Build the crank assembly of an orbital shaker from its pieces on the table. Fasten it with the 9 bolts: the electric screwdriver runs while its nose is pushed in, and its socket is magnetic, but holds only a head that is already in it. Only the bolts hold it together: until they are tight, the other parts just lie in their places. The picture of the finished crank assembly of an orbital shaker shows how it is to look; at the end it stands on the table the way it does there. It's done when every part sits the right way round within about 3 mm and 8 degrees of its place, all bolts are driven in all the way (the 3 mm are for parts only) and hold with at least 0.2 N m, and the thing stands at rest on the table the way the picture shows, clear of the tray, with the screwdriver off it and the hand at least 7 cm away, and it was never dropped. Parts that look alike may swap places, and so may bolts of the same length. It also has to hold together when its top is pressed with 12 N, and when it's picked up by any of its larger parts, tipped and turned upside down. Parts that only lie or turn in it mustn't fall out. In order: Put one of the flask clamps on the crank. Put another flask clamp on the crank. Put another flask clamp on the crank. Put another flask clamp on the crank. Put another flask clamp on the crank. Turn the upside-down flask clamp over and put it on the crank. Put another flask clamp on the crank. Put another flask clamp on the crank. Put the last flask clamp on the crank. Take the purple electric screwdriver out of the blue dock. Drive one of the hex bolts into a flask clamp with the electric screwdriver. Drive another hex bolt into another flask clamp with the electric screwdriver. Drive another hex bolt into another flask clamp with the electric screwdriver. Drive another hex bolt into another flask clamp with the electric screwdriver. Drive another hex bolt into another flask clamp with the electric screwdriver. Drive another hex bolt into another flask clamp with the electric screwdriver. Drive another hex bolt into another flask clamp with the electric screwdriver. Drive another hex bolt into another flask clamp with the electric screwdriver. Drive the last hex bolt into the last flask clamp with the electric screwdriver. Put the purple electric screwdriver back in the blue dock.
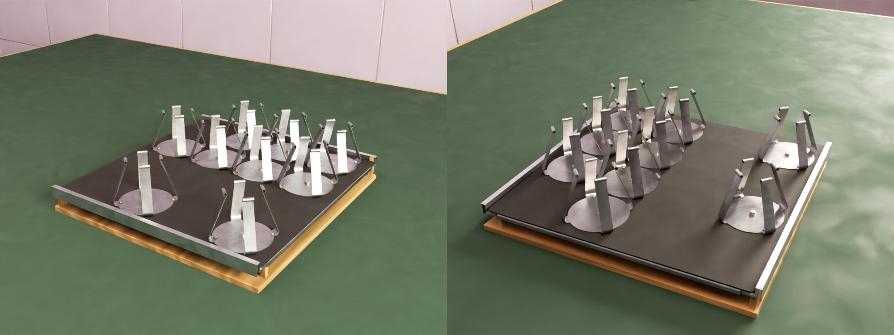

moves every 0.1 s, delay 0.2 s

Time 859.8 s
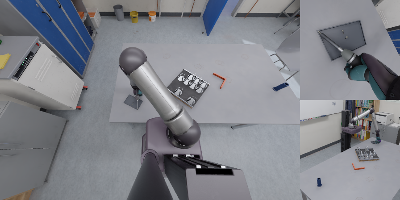C566 R483705360560578518420560510000t535564602i520538568m506536568r491532564l478531561e485567318

R504499497500503495500
R504498497500504490500
R505496496500506486500r499510492
R505494496500506483500
R505493496501507481500
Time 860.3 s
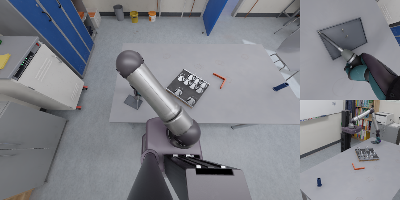C566 R485705360566574514425565513000t535564602i520538568m506536568r490532564l478531561e482569315

R505493496501507480500
R504492496501507481500m500509493
R503493496501506484500
R501495496501504489500i501507490l501508487
R500497497
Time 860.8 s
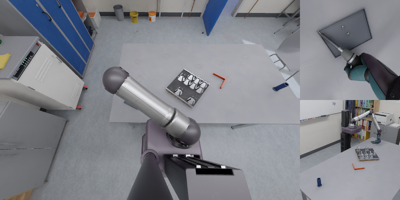C566 R488702358583555505445581519000t535564602i520538568m506536568r491532563l478531561e469577305

R500497501501500498500
R500497505501499502500
R500496508501498504500
R500496510501498506500
R500497507501498505500
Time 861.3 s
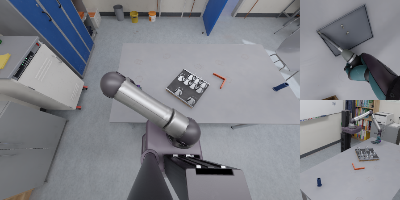C566 R488701359587550504450585520000t535564602i520538568m506536568r491532563l478531561e466580303

hold
R501498501
hold
hold
hold
hold
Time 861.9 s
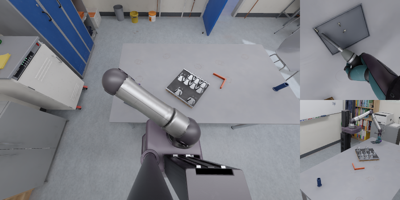C566 R488700361584553506446582520000t535564602i520538568m506536568r491532563l478531561e469578304

hold
hold
hold
Rm499509494
Ri500507489l500508488
hold
hold
hold
hold
Rr499510492
hold
hold
Rm500508493
hold
hold
hold
Ri501507489
hold
hold
hold
hold
hold
hold
Rm500509493
hold
Rl501508487
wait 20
Ri500507489
Rl501509488
hold
hold
hold
hold
hold
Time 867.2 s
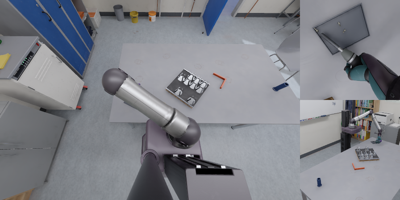C566 R488700361584553506446582520000t535564602i520538568m506536568r491532563l478531561e469578304

hold
Rl500508487
hold
hold
hold
Rr499510494
hold
hold
hold
hold
hold
Rr498511494
hold
hold
Ri501506488
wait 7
Rr499511494
hold
Rm499508493
hold
hold
hold
Rr499510493
Rm500508493
hold
hold
hold
Ri500507489
Rr499510492
hold
hold
hold
hold
hold
hold
R501499497500500502500
R502501495500501503500
R503502493
R503503493500502503500
R502503493
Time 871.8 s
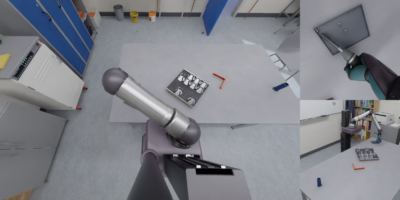C566 R488701361584555506445581520000t535564602i520538568m505536568r491532564l478531561e469578305

R501502494
R501501494
R501500495m500509493e497502496
R501500496
R501500497
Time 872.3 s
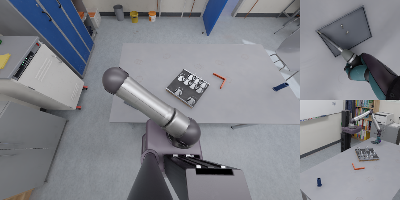C566 R488702358583556504444580521000t535564602i520538568m505536568r491532564l478531561e469577305

R501500497
hold
hold
hold
hold
hold
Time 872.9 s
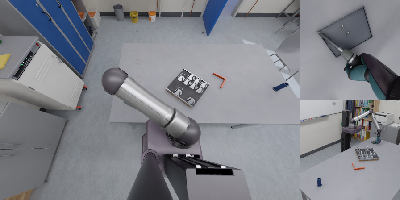C566 R488702358582557504444580521000t535564602i520538568m505536568r491532564l478531561e469577304

hold
Ri501507489
hold
hold
Rl500508486
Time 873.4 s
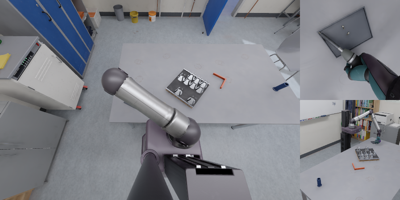C566 R488702358582557504444580520000t535564602i520538567m505536568r491532564l478531561e469577304

Rr498509492
hold
hold
Rr499510492
Rl501508487
hold
hold
hold
hold
Rm500509494
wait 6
Ri500507490
Rr499511494
hold
hold
hold
Ri501507490
hold
hold
hold
Rm500508493r499511494
hold
hold
Rl501509487
hold
hold
Rr498511494
hold
R501499499m499509493
R501498500
R501497501
R501494504502500499500
R501492506502500498500
